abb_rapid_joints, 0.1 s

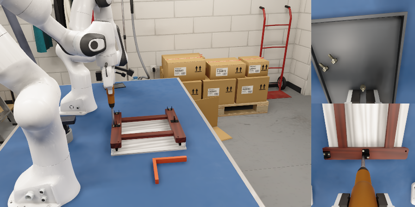R joints 7 -29 58 151 30 49 41, 242 0 231, 3 -2 -100, 0 -100 2, 35. L joints -55 21 -7 154 28 5 99, 201 718 16, 0 0 -100, 15 -99 0, 8. Camera 319 -1138 618, 9 92 -38, 99 -11 -3
T_ROB_R: MoveAbsJ [7.3,-28.5,58.0,151.0,29.8,49.3,41.4], vmax, fine, tool0;
T_ROB_R: g_MoveTo 35.2;
T_ROB_L: MoveAbsJ [-54.5,21.3,-7.5,154.3,28.1,5.4,99.3], vmax, fine, tool0;
T_ROB_L: g_MoveTo 8.1;

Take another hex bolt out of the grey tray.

T_ROB_R: MoveAbsJ [7.3,-28.3,58.3,151.3,30.0,48.7,41.3], vmax, fine, tool0;
T_ROB_R: g_MoveTo 0.0;
T_ROB_L: g_MoveTo 0.1;
